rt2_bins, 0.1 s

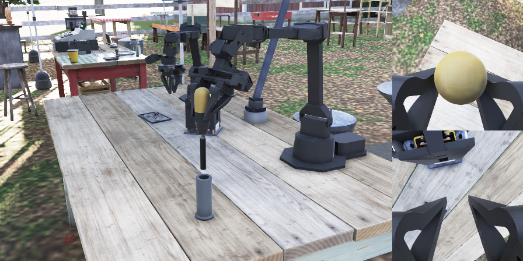R 367 -40 164, 8 7 -99, 73 68 11, 33. L 538 654 265, 50 18 -85, 36 -93 1, 35. Camera 897 1484 525, -36 -88 -31, -92 39 -2

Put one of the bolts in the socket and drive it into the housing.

0 133 117 124 129 131 93 107 128 128 128 128 128 128 157
